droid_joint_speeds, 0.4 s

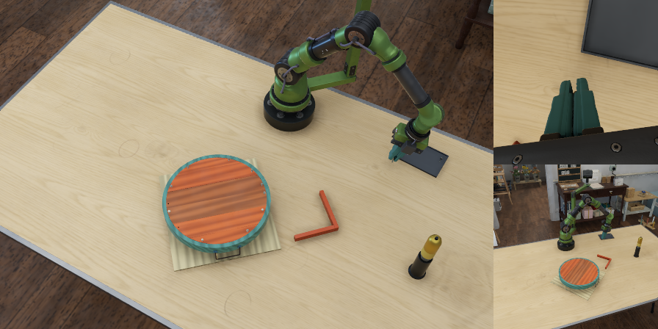R joints -39 33 4 102 -27 71 59, 292 240 51, -13 -23 -96, 49 83 -26, 6. Camera 1132 -463 1468, -54 15 -83, 28 96 -1

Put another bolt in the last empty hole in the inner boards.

[0.33, -0.07, -0.09, 0.08, -0.40, 0.26, -1.04, 1.00]
